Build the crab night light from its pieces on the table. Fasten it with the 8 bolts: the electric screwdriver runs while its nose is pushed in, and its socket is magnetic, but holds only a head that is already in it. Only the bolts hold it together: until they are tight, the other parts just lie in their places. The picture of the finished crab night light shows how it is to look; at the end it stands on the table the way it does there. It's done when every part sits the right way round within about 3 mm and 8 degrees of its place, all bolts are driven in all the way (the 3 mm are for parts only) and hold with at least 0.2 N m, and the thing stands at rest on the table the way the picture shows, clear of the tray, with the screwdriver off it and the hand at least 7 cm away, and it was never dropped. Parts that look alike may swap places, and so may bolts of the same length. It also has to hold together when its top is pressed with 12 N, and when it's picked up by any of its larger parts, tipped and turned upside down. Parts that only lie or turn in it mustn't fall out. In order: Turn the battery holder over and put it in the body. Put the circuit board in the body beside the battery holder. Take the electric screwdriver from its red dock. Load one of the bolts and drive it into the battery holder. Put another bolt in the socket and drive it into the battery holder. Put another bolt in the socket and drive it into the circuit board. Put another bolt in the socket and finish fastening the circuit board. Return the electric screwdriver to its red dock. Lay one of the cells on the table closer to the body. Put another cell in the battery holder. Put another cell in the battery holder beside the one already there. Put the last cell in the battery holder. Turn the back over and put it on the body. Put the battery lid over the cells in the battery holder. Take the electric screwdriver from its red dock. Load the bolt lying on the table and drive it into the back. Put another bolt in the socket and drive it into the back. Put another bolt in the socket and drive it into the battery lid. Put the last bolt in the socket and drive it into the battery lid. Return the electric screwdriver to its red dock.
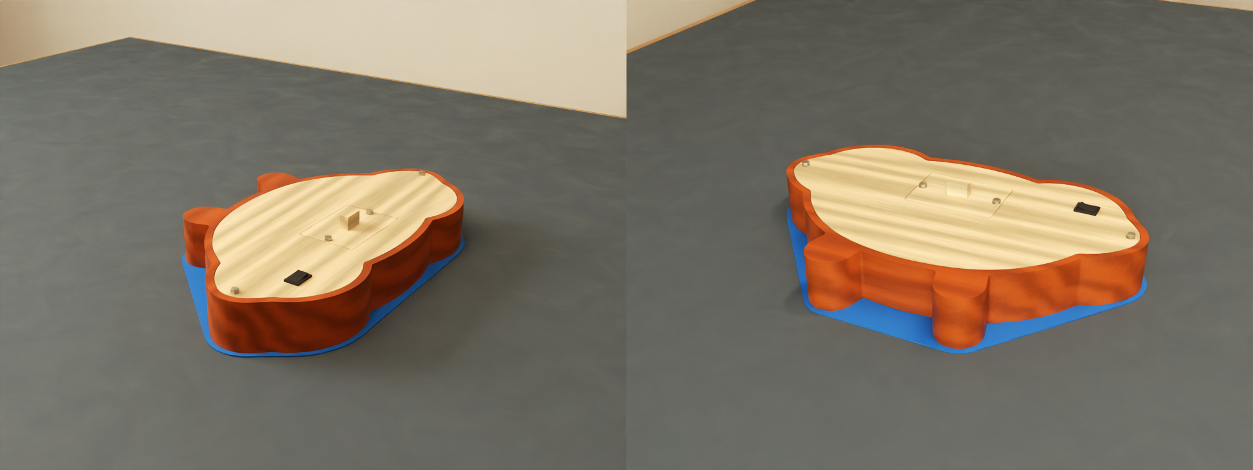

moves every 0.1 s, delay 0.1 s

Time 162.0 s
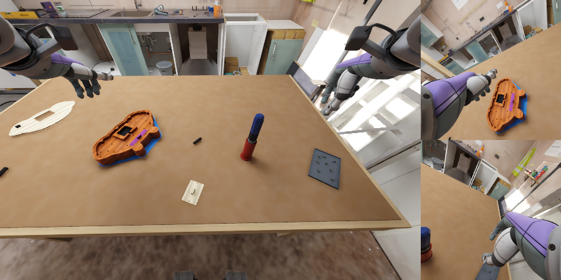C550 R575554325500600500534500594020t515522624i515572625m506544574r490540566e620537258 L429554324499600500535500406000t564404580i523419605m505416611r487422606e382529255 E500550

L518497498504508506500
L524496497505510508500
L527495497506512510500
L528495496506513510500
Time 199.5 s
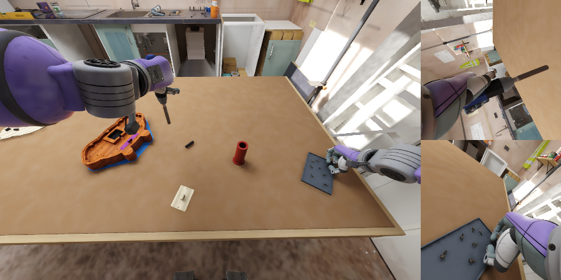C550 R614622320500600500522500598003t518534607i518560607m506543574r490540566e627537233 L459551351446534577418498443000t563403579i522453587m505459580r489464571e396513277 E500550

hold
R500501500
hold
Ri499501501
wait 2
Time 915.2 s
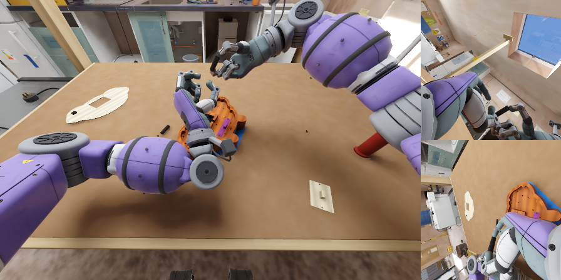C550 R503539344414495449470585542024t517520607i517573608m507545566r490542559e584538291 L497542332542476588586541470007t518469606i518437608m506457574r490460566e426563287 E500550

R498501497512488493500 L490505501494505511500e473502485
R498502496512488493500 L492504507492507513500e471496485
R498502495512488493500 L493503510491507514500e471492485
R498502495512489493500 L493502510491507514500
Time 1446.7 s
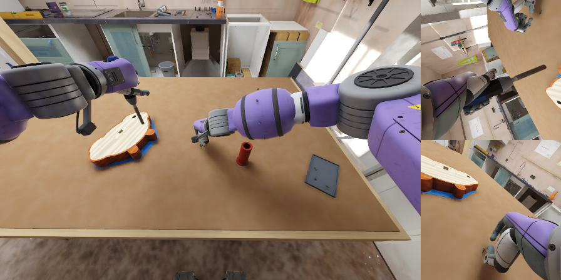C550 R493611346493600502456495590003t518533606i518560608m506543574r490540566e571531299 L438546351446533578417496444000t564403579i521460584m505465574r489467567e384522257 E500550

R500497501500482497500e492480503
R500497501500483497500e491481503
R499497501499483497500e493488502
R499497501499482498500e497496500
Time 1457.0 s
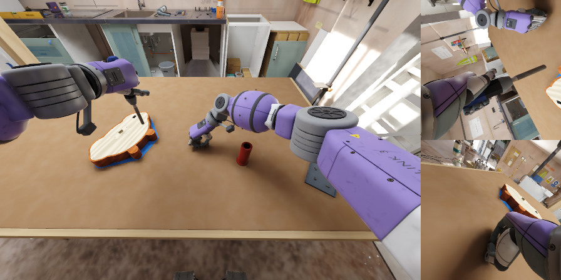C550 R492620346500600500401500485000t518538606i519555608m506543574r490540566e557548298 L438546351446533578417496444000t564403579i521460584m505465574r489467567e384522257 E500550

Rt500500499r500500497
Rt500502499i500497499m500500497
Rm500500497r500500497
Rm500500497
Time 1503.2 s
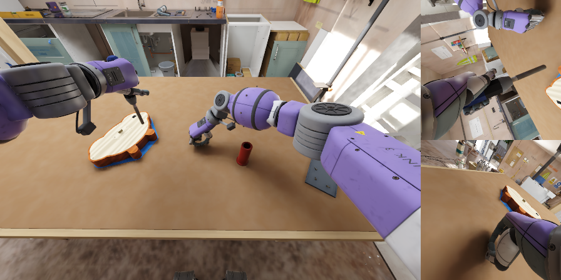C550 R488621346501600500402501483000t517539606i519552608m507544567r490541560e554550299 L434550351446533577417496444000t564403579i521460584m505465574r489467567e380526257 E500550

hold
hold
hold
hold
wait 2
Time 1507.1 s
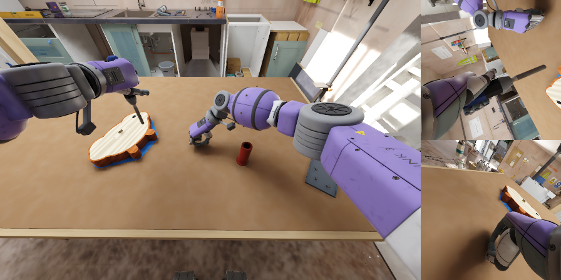C550 R488621346501600500402501483000t517540606i519552608m507544567r490541560e554550299 L434550351446533577417496444000t564403579i521460584m505465574r489467567e380526257 E500550

R500489499t502515491i503486489m500500498r500501498 L502499501499501499500
R500486499m500500497 L506499503498502497500
R501481499t503513492i501487490r500501498 L512500506496504494500
R501474498501499501500t504513493i503487491r500501498 L517501508494507492500
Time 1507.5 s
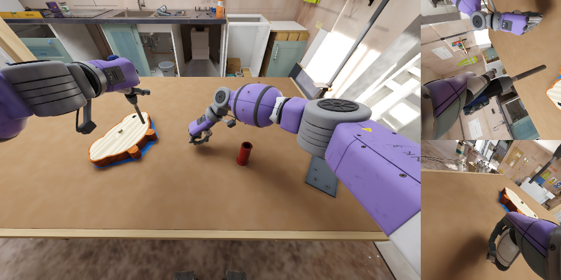C550 R488617346501600500402501483000t515540606i519552608m507544565r490542558e556548300 L435550352448535578416497445000t564403579i521460584m505465574r489467567e380525258 E500550

R501469495503498501500i503487490e516480502 L521501509494509490500
R502470491506495502500t505514492i503486490m500501499 L522501510493509488500
R502473488508492503500t504512494i502488492 L523501511492510487500r500499496
R503477486511491504500t504508496i502491494m500500501r500499501 L524501512493510488500
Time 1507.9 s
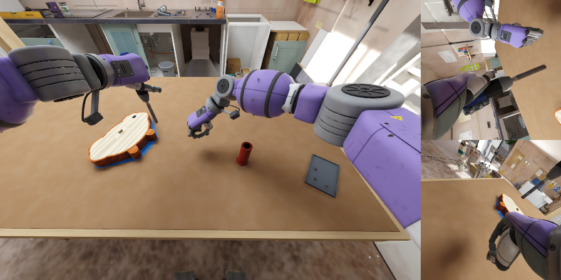C550 R492603344500600503402500481000t515540606i519551608m507544564r490543556e567537299 L447548355461546579411503454000t564403579i521460584m505465574r489467567e386521261 E500550

R503479486512490504500t503505498i501494496m500499502r500499502e525487494 L524501512493510488500
R502479485512489504500t503503499i500496497m500499503r500499503 L524503512492510488500
R502480485512489504500t503503498i501496497m500499504r500499503 L523503512492510488500
R503480485512490504500r500499503 L523503512492510488500
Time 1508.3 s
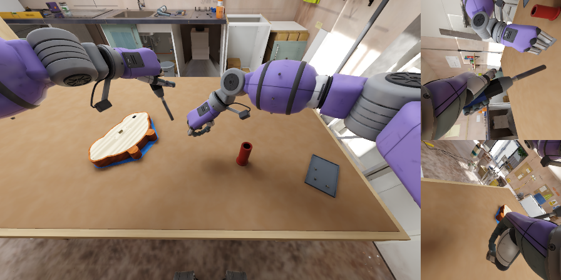C550 R493592338491597522406500465000t516540607i519551608m507544565r490542558e578531297 L460549361485562577407517468000t564403579i521460584m505465574r489467566e389519267 E500550

R503479485512490505500m500500503 L523501513493510488500
R503480485513489505500r500499502e519491492 L523502513493510488500
R503481486512489504500 L523502513492510488500
R503482487511491503500 L523503513492509488500
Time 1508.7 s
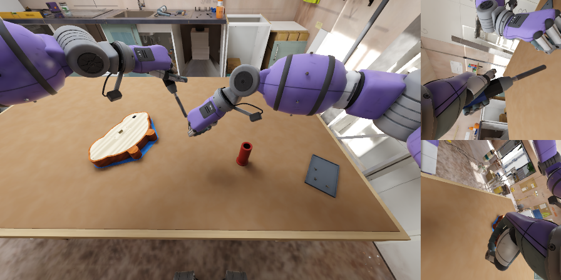C550 R494584333482592536412501453000t518540606i519551608m507543569r490541561e587528293 L469551366505570572407529478000t564403579i521460584m505465574r489467566e395517274 E500550

R502485490508493503500m500500501 L522504509494508489500
R502490492506495502500 L518506504496507492500
R501495495503497501500 L514506500497504495500
R500498498501498501500 L510508496498502497500
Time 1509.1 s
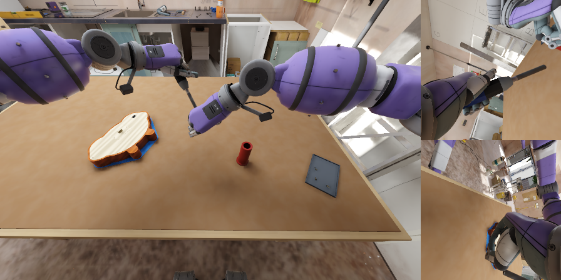C550 R491579328472584547419506442000t518540606i519551608m507544570r490541562e589529291 L476556371526574562411543487000t564403579i521460584m505465574r489467566e397530281 E500550

L509509494
R500500500 L507510492
L506507493
hold
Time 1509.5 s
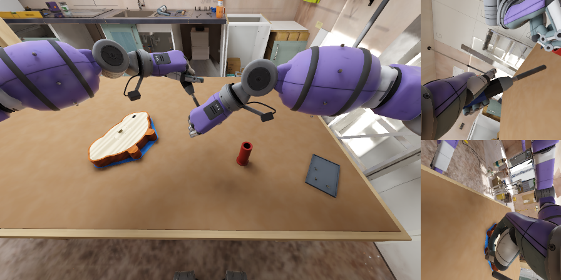C550 R491578328470583547420506440000t518540606i519551608m507544570r490541562e589529291 L480560369529574561411545488000t564403579i521460584m505465574r489467566e398532281 E500550

hold
hold
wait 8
Rt500504498
hold
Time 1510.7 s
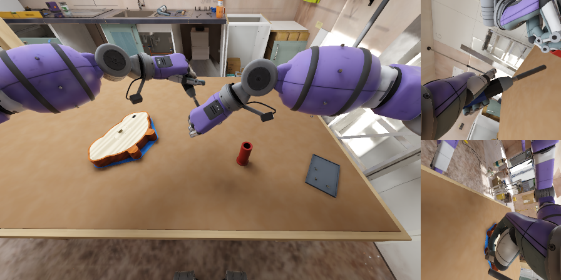C550 R491578328470583547420506440000t518540606i519551608m507544570r490541562e589529291 L481561368529574561412545488000t564403579i521460584m505465574r489467566e397532281 E500550

hold
Ri501495497
Rt501505497i501495496m500500499
Rt501506497i501494496r500501499
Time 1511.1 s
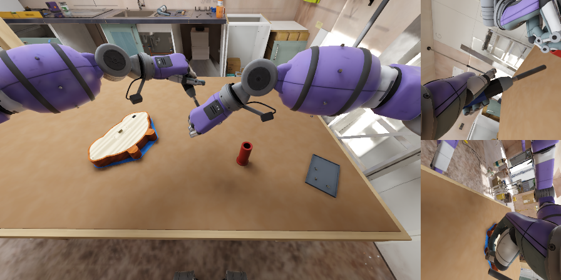C550 R491578328470583547420506440000t518540606i519551608m507544570r490541562e589529291 L481561368529574561411545488000t564403579i521460584m505465574r489467566e397532281 E500550

hold
Rt501507496i502493495m500500499
Rt501508496i502492495r500500499
Rm500500498
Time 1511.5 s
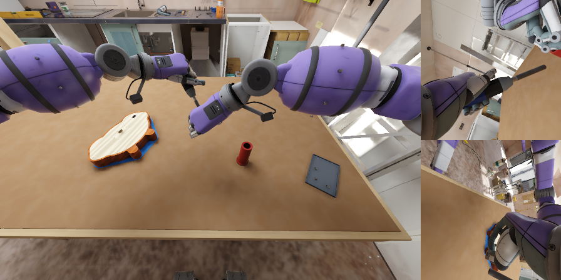C550 R491578328470583547420506440000t518541606i521550607m507544569r490541561e589529291 L481561368529574561411545488000t564403579i521460584m505465574r489467566e397532281 E500550

Rt501508496r500500499
Rt502509495i502492495r500500499
Rt502510494
Rt502511494i502491494m500501499r500501499
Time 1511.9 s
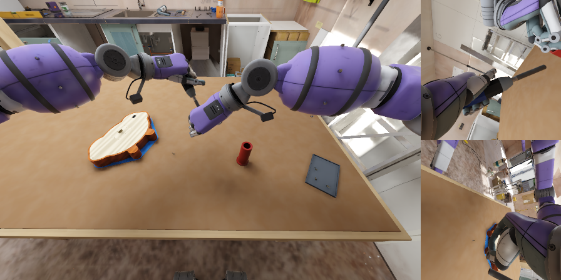C550 R491578328470583547420506440000t517541606i519550607m507544567r490541560e589529291 L481561368529574561411545488000t564403579i521460584m505465574r489467566e397532281 E500550

Rr500501499
Rm500500499
Rr500500499
hold
hold
Rt502511493i502490493
Rt502512493m499500499
hold
hold
Rt502510494i502491494
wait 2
Rm500500501
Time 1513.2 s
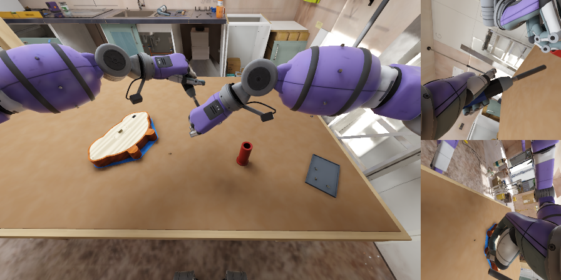C550 R491578328470583547420506440000t517542607i519550608m506544566r490542558e589529291 L481561368529574561411545488000t564403579i521460584m505465574r489467566e397532281 E500550

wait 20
R503502505
R506505511
R508506515
R509506517
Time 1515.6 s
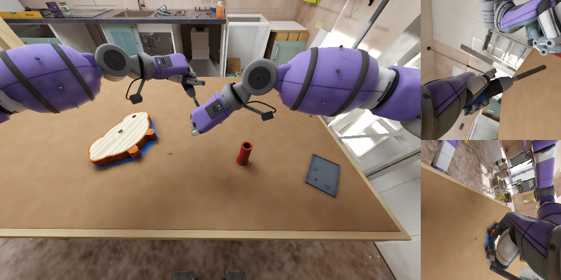C550 R492579330470583547420505440000t517542607i519550608m506544566r490542558e589531291 L481561368529574561411545488000t564403579i521460584m505465574r489467566e397532281 E500550

R508506515
R506505513
R502502509
R499499505
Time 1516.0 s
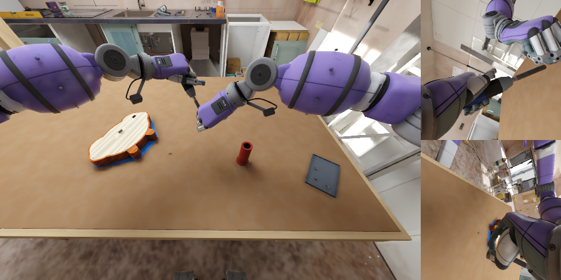C550 R495582337470583547420505440000t517542607i519550608m506544566r490542558e589534291 L481561368529574561411545488000t564403579i521460584m505465574r489467566e397532281 E500550

hold
hold
hold
hold
hold
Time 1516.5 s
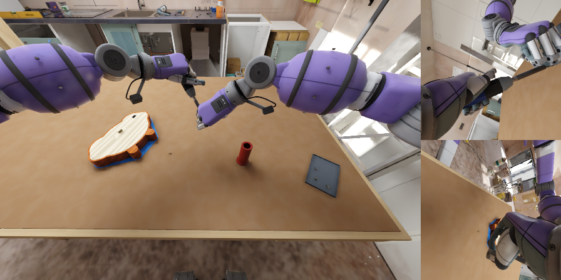C550 R495582338470583547420505440000t517542607i519550608m506544566r490542558e588534292 L481561368529574561411545488000t564403579i521460584m505465574r489467566e397532281 E500550

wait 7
R500499500
hold
hold
hold
R500499501
hold
hold
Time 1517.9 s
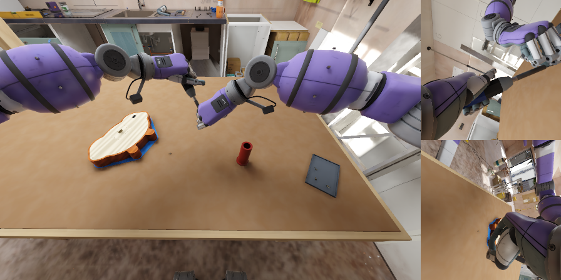C550 R495581338470583547420505440000t517542607i519550608m506544566r490542558e588534292 L481561368529574561411545488000t564403579i521460584m505465574r489467566e397532281 E500550

hold
R499499500
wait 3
R499500501
Re498495501
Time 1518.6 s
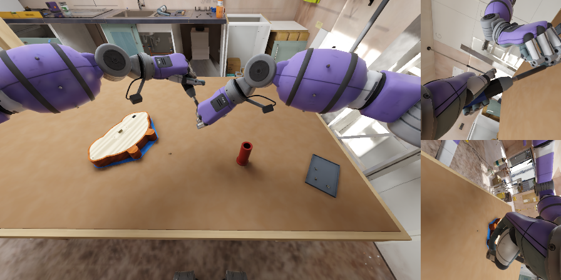C550 R495581338470583547420506440000t517542607i519550608m506544566r490542558e588533292 L481561368529574561411545488000t564403579i521460584m505465574r489467566e397532281 E500550

R500500500e500500500
hold
hold
Li500501494
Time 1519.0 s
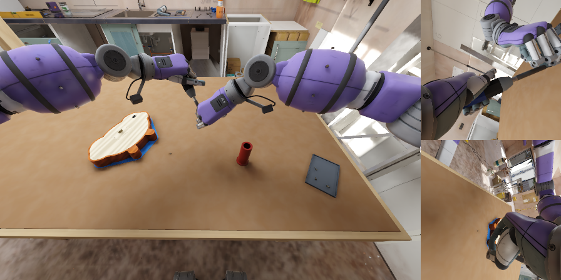C550 R495581338470583547420505440000t517542607i519550608m506544566r490542558e587534292 L481562368529574560411545488000t564403579i521460584m505465573r489467566e397532281 E500550

hold
hold
Lm500499495
Lr500499496
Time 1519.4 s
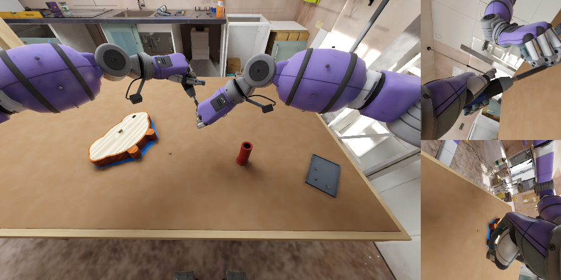C550 R495581339470583547420505440000t517542607i519550608m506544566r490542558e587533292 L481561368529574561411545488000t564403579i521461584m505466573r489467566e397532281 E500550

hold
Lm500499494
hold
hold
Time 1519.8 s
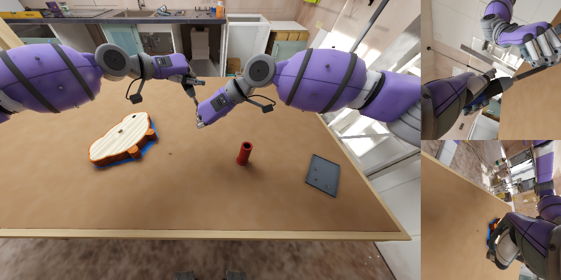C550 R495581339470583547420505440000t517542607i519550608m506544566r490542558e587533292 L481561368529574561411545488000t564403579i521461583m505466573r489468565e397532281 E500550

Lr499499496
Li500500494
R499500499502502498500
R499499499504506495500
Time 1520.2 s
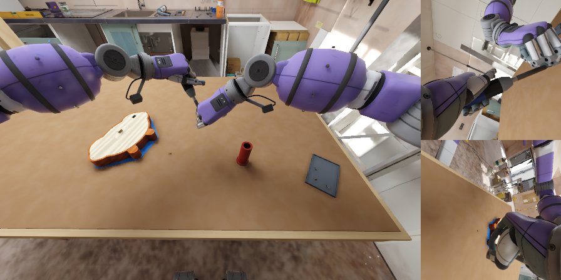C550 R495581339471583548420506441000t517542607i519550608m506544566r490542558e587533292 L481561368529574560411545488000t563403579i521462583m505467572r489468565e397532281 E500550

R498499499505508494500 Lr500499496
R498499499505508494500
R499499500506509494500
R500499500506509494500
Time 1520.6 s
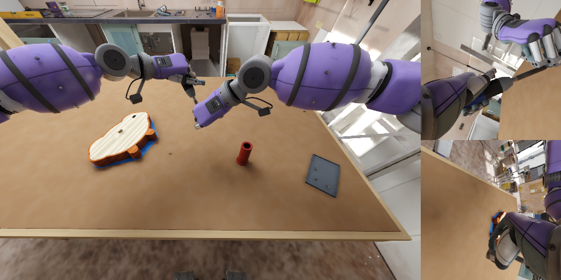C550 R495581339484581557415518451000t517542607i519550608m506544566r490542558e587528293 L481561368529574561411545488000t563403579i521462583m505467572r489469564e397532281 E500550

R500500500505508494500
R500500500505508493500
R499500500505508493500
R499501500505509493500
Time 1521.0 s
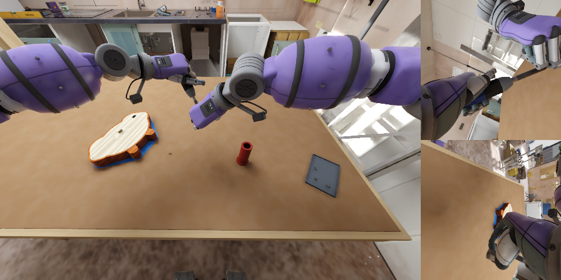C550 R495581339500577564411530464000t517542607i519550608m506544566r490542558e584523294 L481561368529574560411545488000t563403579i521462583m505467572r489469564e397532281 E500550

R499501499505509493500 Lm500498494
R499500499506508494500
R499500499504506496500
R499500500502503498500 Li500500494
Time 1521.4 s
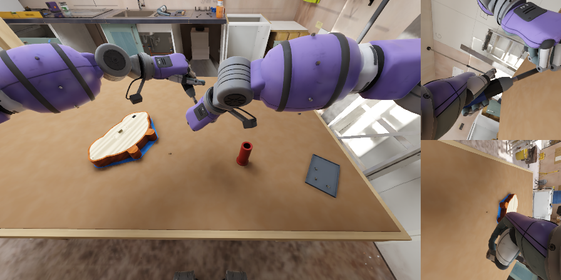C550 R495581339513571569411539477000t517542607i519550608m506544566r490542558e579520296 L481561368529574560411545488000t563403579i521462583m505467572r489469564e397532281 E500550

hold
hold
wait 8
R501501499
R502502497
